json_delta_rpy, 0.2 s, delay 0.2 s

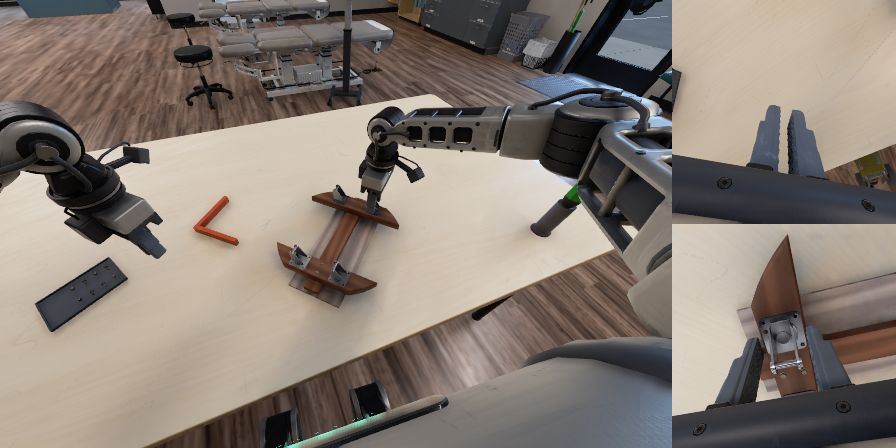R 518 -231 69, -1 1 -100, -76 65 1, 41. L 422 225 170, 0 0 -100, -61 -79 0, 9. Base. Head -15 50. Camera 114 -20 514, 62 -17 -77, -26 -97 0

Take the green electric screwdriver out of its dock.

{"right": {"position": {"x": -4.1, "y": -11.0, "z": 28.4}, "rotation": {"roll": -0.1, "pitch": -0.1, "yaw": 3.5}}, "left": {"position": {"x": 11.7, "y": 36.1, "z": -15.2}, "rotation": {"roll": -0.1, "pitch": 0.1, "yaw": 11.5}, "grip": 0.09}}
